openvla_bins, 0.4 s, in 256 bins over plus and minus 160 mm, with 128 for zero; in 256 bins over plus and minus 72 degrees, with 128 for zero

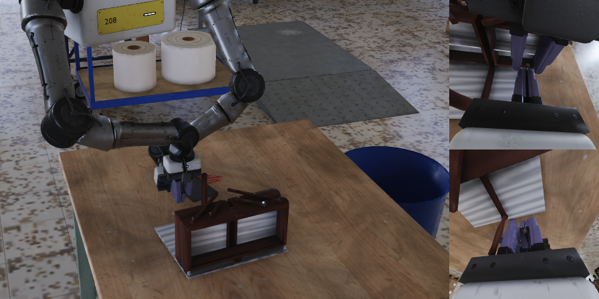R -119 112 1965, -2 88 47, -94 15 -32, 20. L -128 132 2000, 34 69 -64, -93 15 -33, 2. Base. Camera 1174, 2 -89 -46

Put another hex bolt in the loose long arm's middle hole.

128 128 128 128 128 128 0 128 128 128 128 128 128 10 128 128 128
